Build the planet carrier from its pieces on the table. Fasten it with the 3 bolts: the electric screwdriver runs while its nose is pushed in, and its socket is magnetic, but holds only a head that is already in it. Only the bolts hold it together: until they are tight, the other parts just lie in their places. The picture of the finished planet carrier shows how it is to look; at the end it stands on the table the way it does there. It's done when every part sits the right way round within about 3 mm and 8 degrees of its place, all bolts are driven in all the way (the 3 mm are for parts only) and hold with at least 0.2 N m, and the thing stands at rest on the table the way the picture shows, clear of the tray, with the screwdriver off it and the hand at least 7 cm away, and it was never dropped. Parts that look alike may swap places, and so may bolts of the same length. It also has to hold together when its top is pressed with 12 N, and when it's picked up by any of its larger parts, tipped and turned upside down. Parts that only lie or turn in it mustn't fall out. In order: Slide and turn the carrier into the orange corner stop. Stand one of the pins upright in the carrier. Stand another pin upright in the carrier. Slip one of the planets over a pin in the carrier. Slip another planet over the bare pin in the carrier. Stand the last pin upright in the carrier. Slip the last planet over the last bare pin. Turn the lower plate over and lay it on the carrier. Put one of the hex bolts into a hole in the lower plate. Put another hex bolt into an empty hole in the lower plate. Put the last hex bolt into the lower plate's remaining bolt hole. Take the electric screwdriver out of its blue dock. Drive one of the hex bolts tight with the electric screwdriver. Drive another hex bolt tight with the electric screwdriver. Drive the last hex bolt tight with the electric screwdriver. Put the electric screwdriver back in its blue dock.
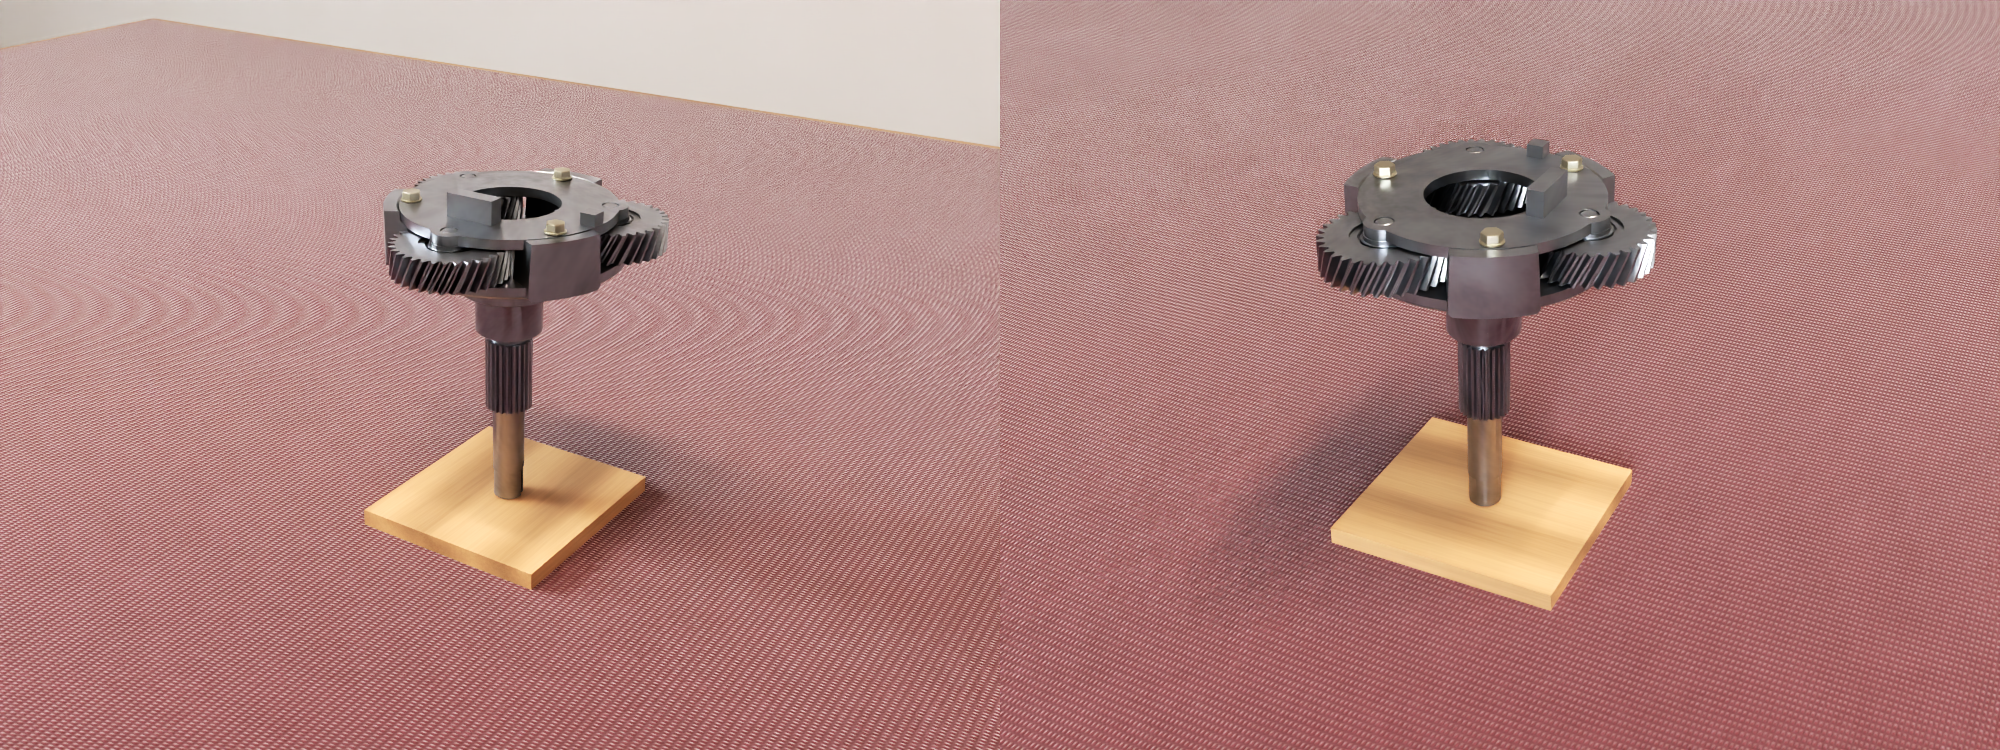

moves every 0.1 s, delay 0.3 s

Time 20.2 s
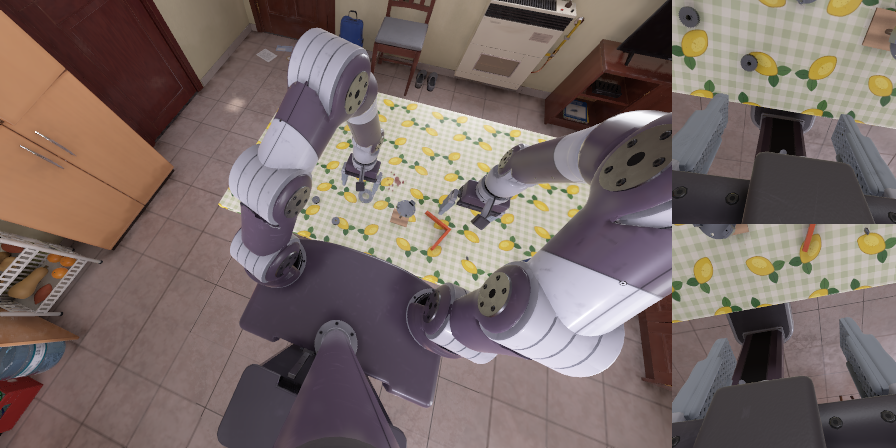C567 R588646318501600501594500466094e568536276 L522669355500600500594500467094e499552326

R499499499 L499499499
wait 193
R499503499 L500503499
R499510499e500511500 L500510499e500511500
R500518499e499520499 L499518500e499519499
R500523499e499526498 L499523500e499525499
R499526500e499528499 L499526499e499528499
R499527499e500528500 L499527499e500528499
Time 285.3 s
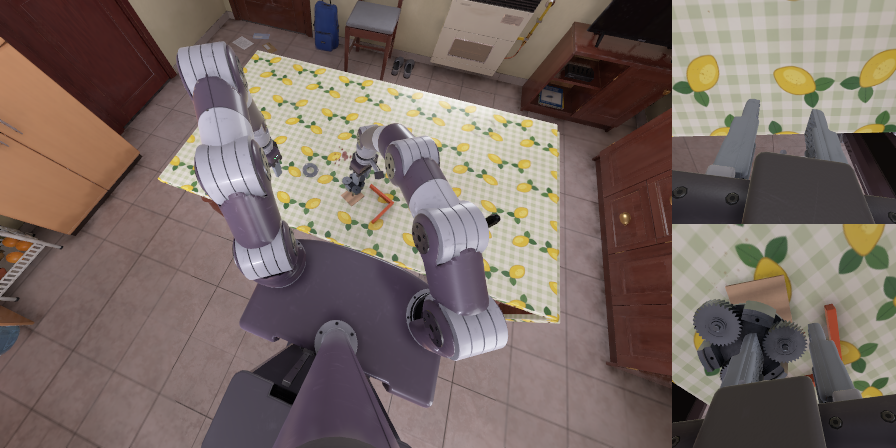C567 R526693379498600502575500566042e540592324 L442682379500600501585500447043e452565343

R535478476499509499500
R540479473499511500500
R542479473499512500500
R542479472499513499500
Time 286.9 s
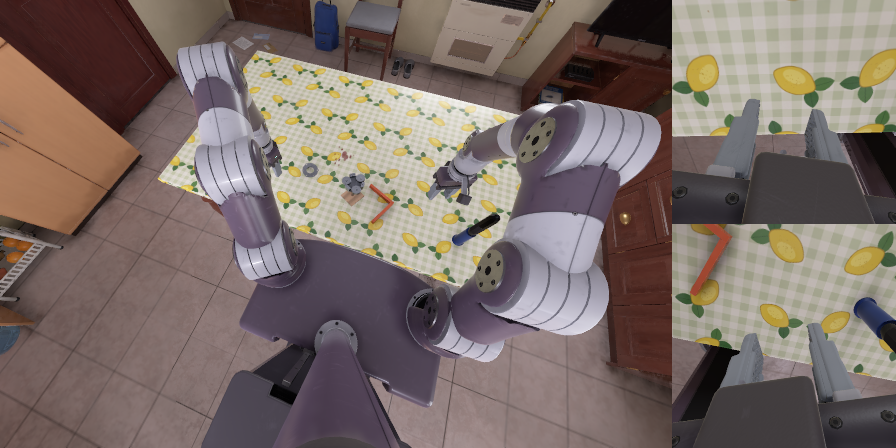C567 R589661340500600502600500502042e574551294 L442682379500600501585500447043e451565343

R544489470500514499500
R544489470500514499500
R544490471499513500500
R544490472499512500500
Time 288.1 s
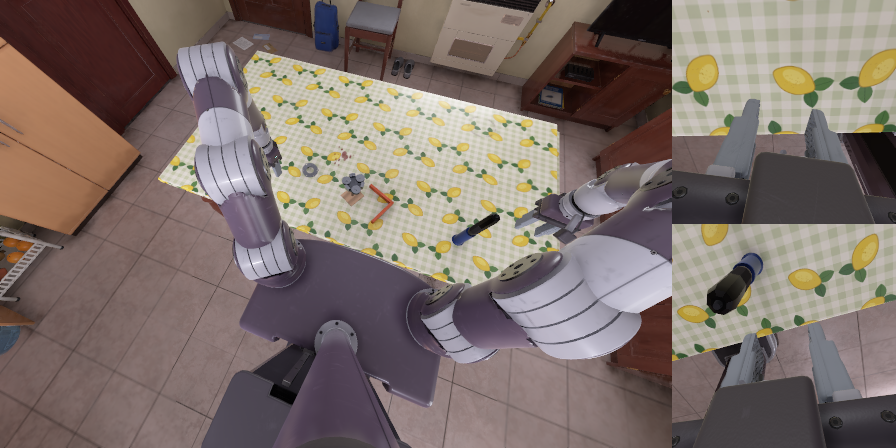C567 R638650309501600502589500455042e594548277 L442682380500600501585500447043e451565344

hold
hold
hold
hold
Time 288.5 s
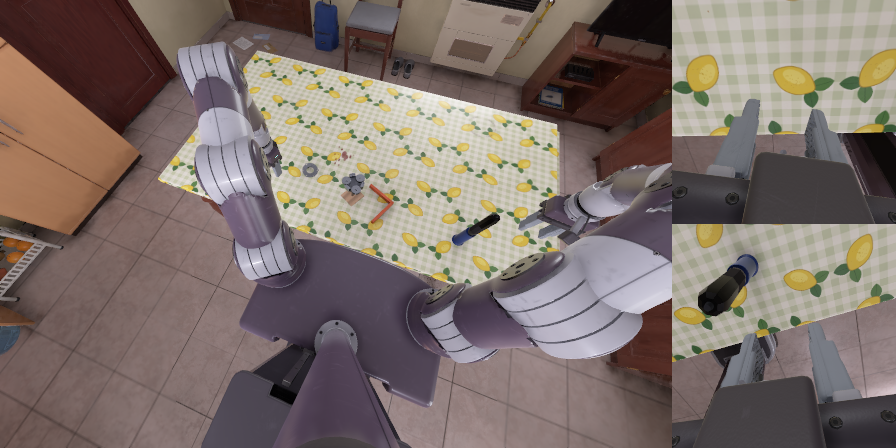C567 R638650309502600502589499455042e594548277 L442682379500600501585500447043e451565344

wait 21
B500503500
B500511500
B500523500
B500536500
B500546500
B500555500
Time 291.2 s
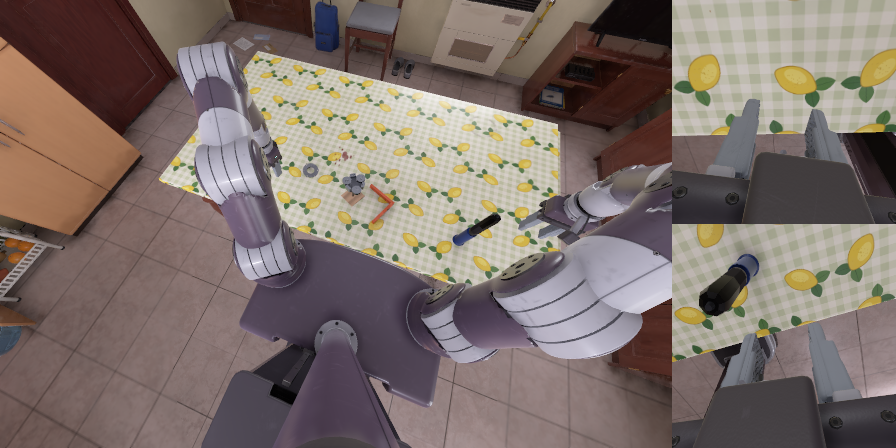C567 R638650309501600502589500455042e590548278 L441682380500600501585501447043e448565345

B500560500
R500500499500501500500 B500564500
B500564500
R499499499 B500561500
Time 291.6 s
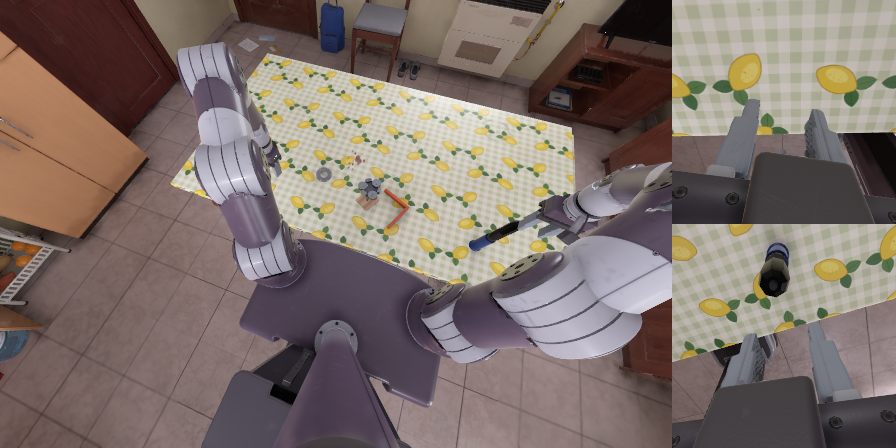C567 R638650309502600502589499455042e590548278 L441682380500600501585500447043e448565345

B500558500
B499550500
R502500498 B499542500
B500531500
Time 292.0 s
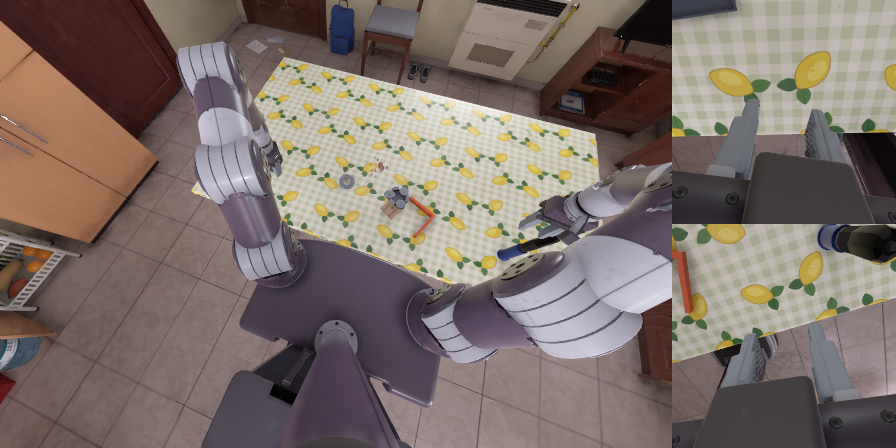C567 R639650309502600501589499454042e591548278 L442682379500600501585500447043e449565344

B500518500
hold
hold
hold
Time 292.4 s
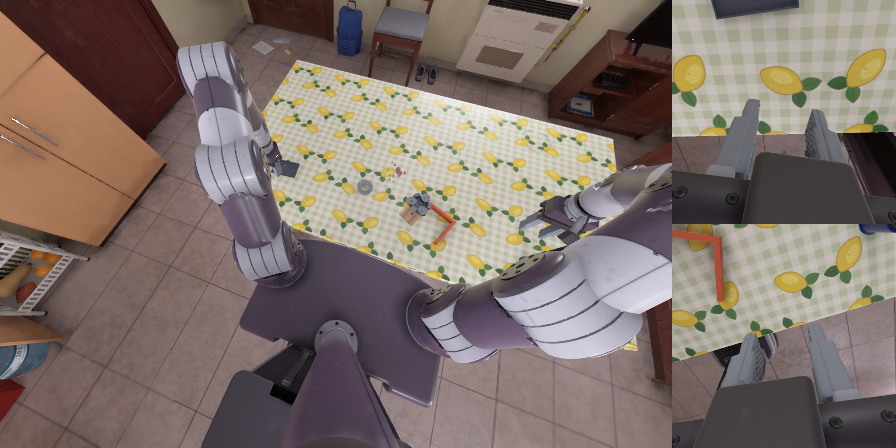C567 R639649309502600501589499454042e595548277 L443682379501600501585500447043e453565343

hold
hold
hold
hold
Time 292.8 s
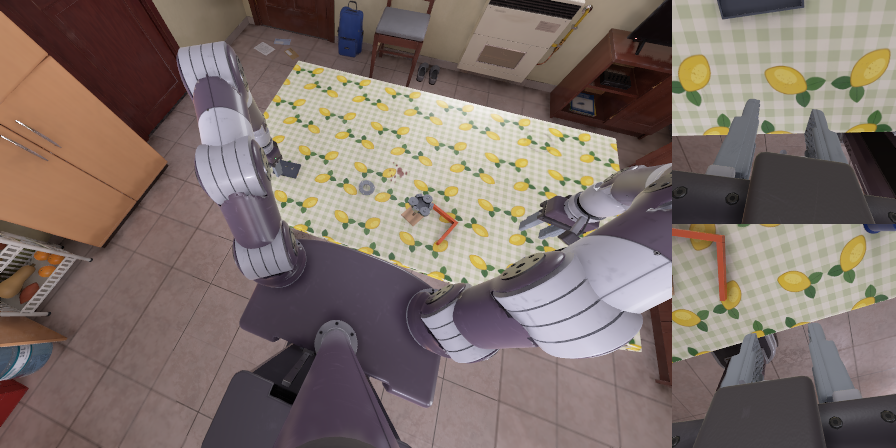C567 R638650309501600502589500454042e593548277 L441682380500600501585501447043e450565344

hold
hold
hold
hold
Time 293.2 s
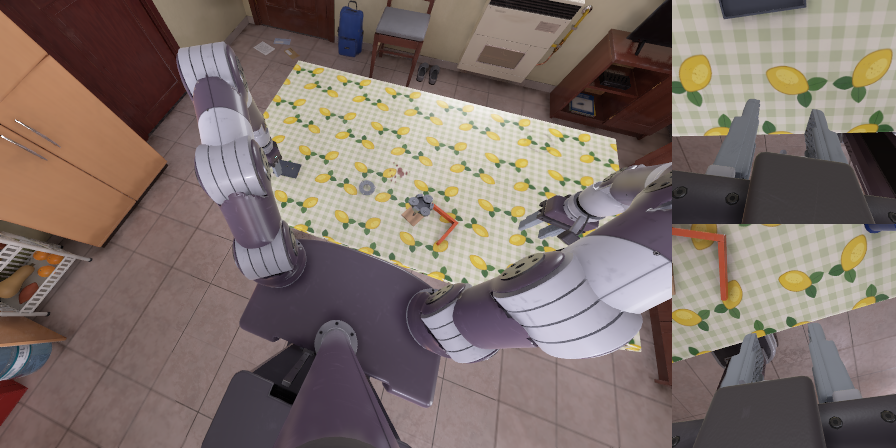C567 R638650309502600501589499454042e594548277 L442682379500600501585500447043e451565344

hold
hold
hold
hold
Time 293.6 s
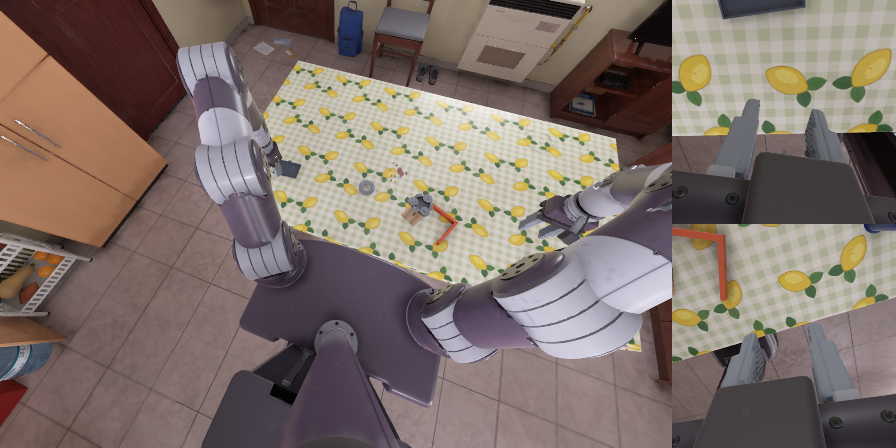C567 R638650309502600501589499454042e594548277 L442682379500600501585500447043e451565344

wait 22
L501499499
L504501499500502500500
L509502499500504500500
L515504500500507500500
L520505500500510500510
L529507501500515500500
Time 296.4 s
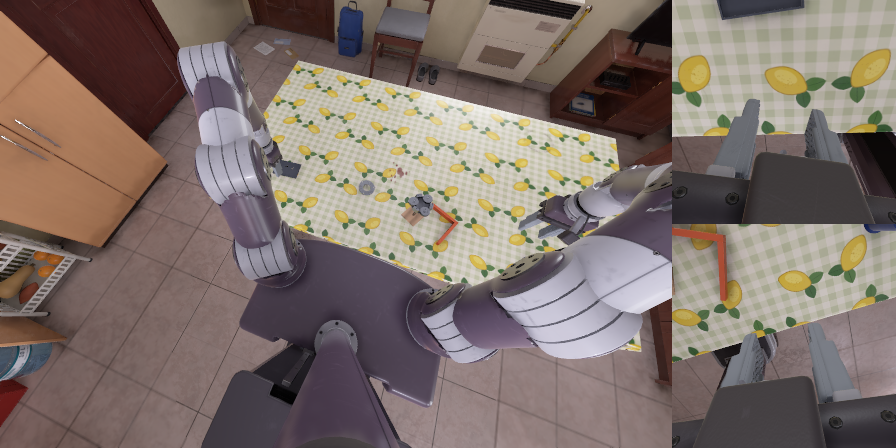C567 R638650309502600501589499454042e594548277 L443683379500600501584500445043e452565344

L537509501501520500521
L544511501501525499500
L548513500500529499511
L549513500500531500500
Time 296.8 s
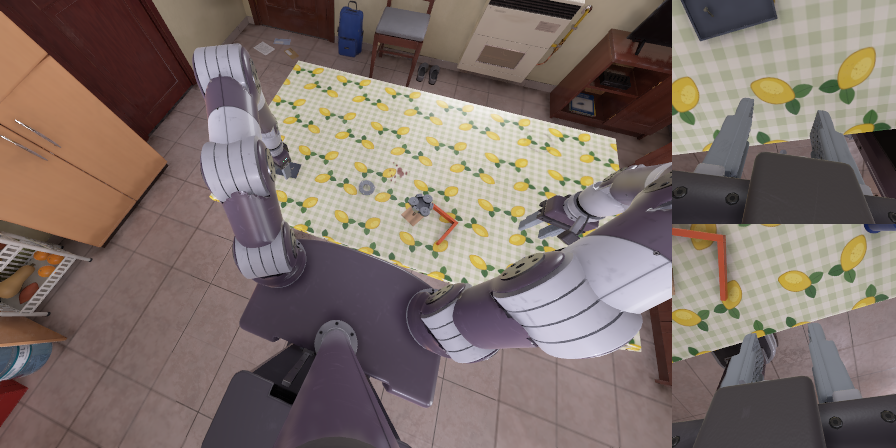C567 R638650309502600501589499454042e594548277 L454686380500600500572500431063e460567346

L547512501500532500510
L545512501500532499500
L545512502500532499506
L545513502500533499500
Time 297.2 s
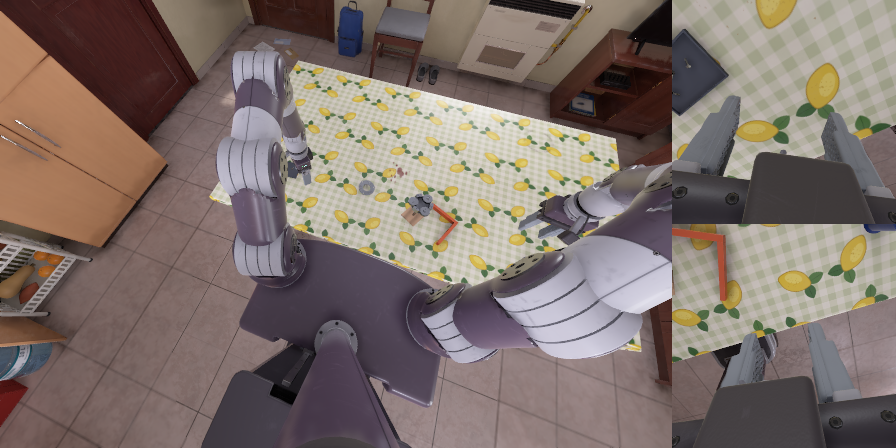C567 R638650309502600501589499454042e593548277 L474691381499600500536501407085e474572349

L546513501500533499500
L546513500500532499500
L546512501501532498500
L547513501501532498500
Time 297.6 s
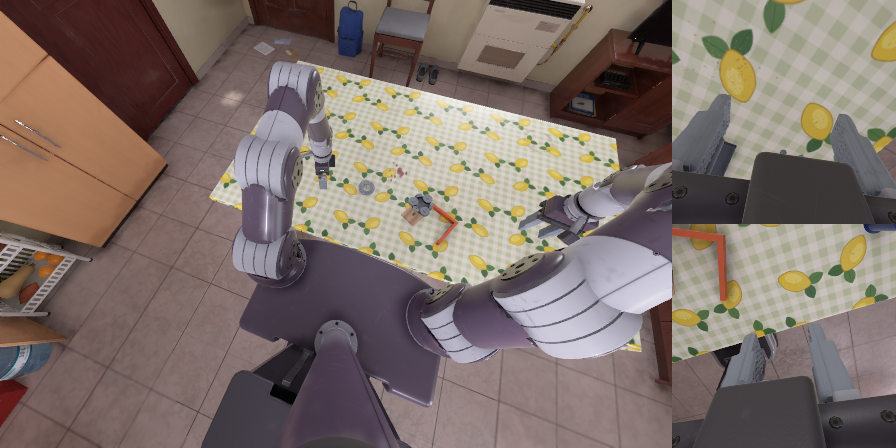C567 R638650309502600501589499454042e593548277 L494697382499600500488500401091e487579350

L548514500500531499500
L548513501500529499500
L545512502500526499500
L538512501501520499500
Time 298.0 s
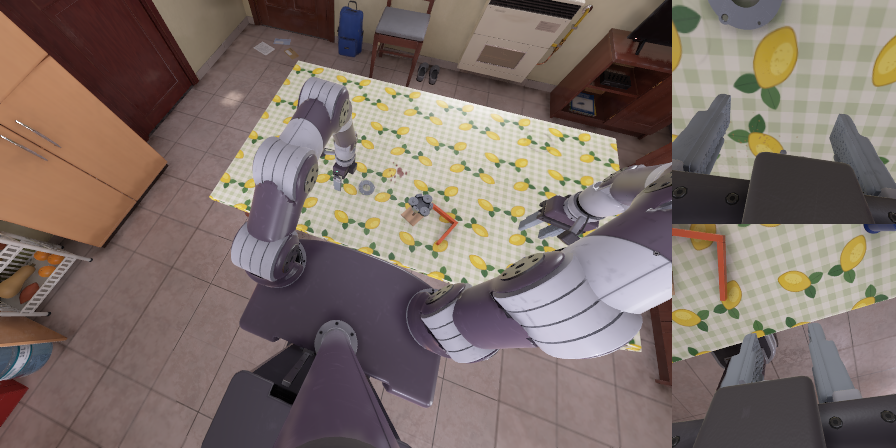C567 R638650309502600501589499454042e593548277 L514703382500600500443500418091e500587349

L529512501501514499500
L516511500500507499500
L505509500500502499500
L500505500
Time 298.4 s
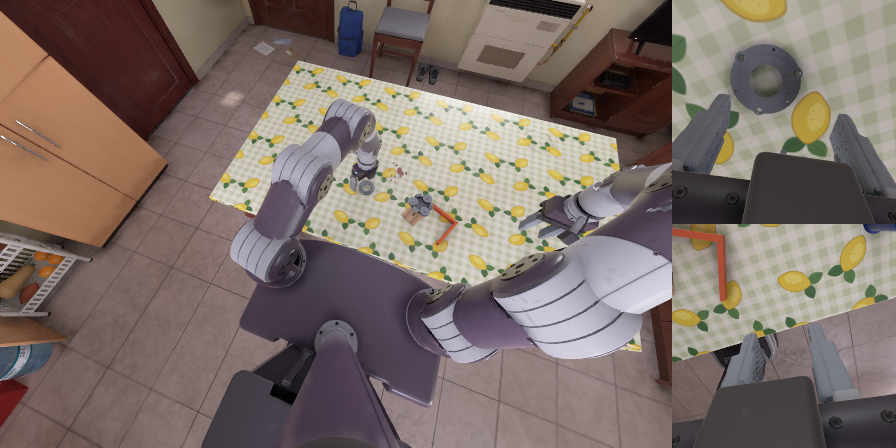C567 R638650309501600501589499454042e593548277 L532709383500600500419500442091e509597347

hold
hold
L499499499
hold
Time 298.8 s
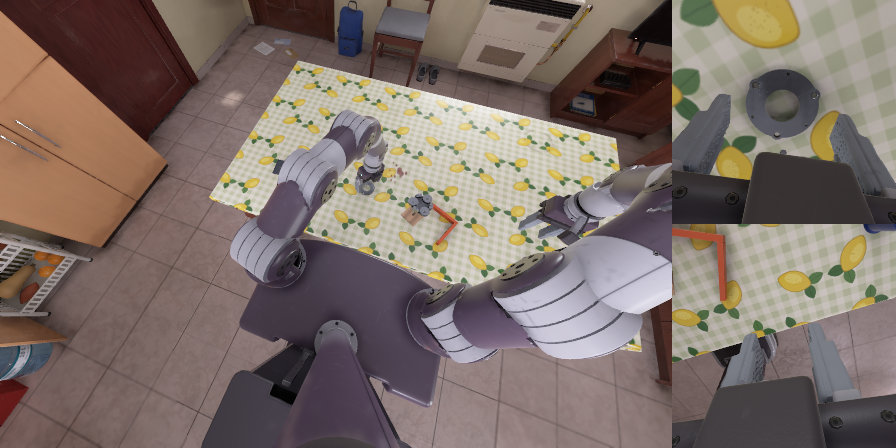C567 R638650309501600501589499454042e593548277 L535712383500600500416500445091e510600347

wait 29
L499502500
L499505500
L499509500
L499512500
L498512500
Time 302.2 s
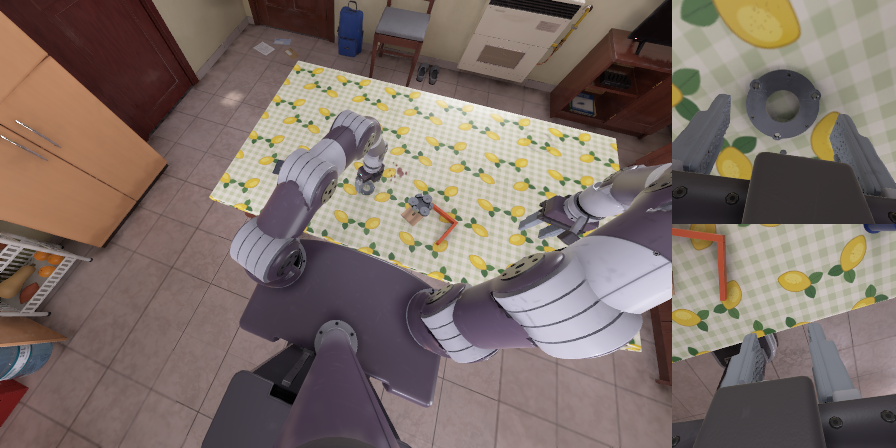C567 R638650309501600502589499454042e593548277 L535713383500600500416500445091e510602347

L499509500
L499505500
L499502500
L499501499
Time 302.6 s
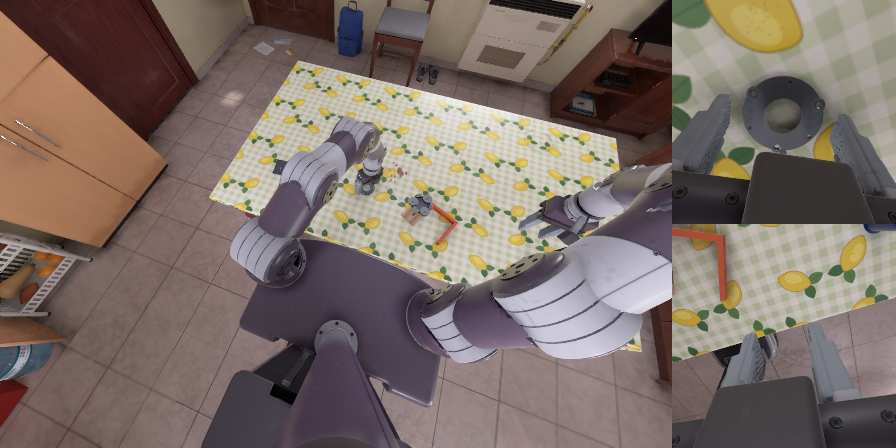C567 R638650309501600502589499454042e593548277 L534718383500600499416500445091e510607347

L499500499
hold
L499499500500500500460
L499499500500500500460
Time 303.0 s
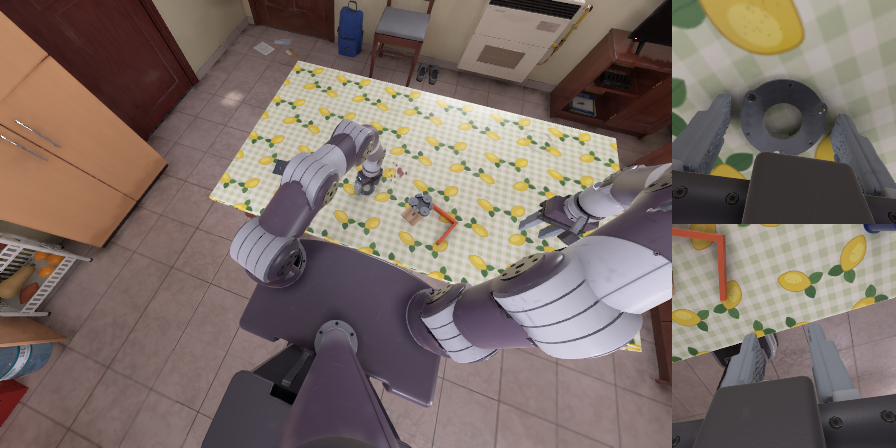C567 R638650309501600502589499454042e593548277 L535720383500600500416500445091e510608348

L499499499500500500460
L499499499500500499490
L499498499500500499490
L499497500500500500490
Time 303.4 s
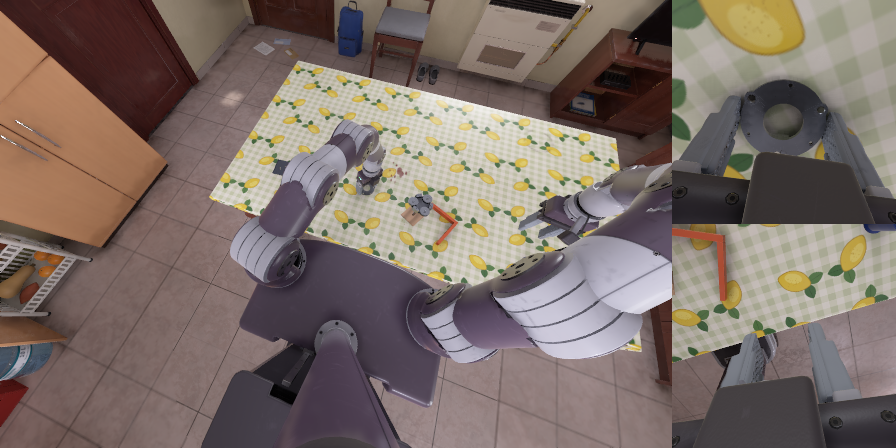C567 R638650309501600501589499454042e593548277 L535720384500600500416500445071e510608348

L499496500
L499493499
L499490499
L499487499
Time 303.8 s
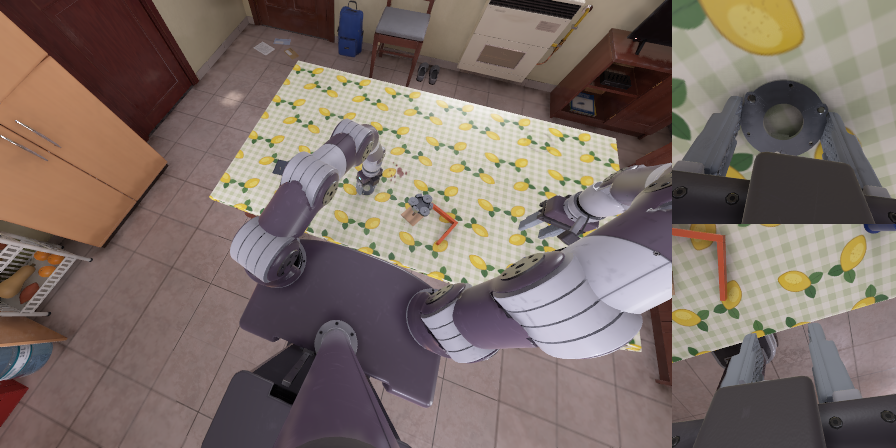C567 R638650309501600501589499454042e593548277 L535719384501600500416500445072e510607348

L498488499
L498492499
hold
hold
